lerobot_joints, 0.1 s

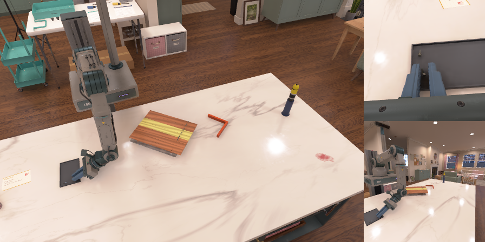R joints -2 71 -5 103 -82 56 -7, 491 -210 21, -5 -87 -49, -100 6 0, 12. Torso joints 600. Base. Camera 1300 31 1047, -66 26 -70, 38 92 -1
{"j1.pos": -2.2, "j2.pos": 71.4, "j3.pos": -5.0, "j4.pos": 103.4, "j5.pos": -82.2, "j6.pos": 56.3, "j7.pos": -7.0, "grip.pos": 11, "t1.pos": 599.7, "forward.pos": 0.0, "left.pos": 0.0, "turn_left.pos": 0.0}

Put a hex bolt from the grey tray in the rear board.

{"j1.pos": -2.2, "j2.pos": 71.0, "j3.pos": -4.9, "j4.pos": 103.4, "j5.pos": -81.9, "j6.pos": 56.4, "j7.pos": -7.4, "grip.pos": 11, "t1.pos": 599.7, "forward.pos": 0.0, "left.pos": 0.0, "turn_left.pos": 0.0}
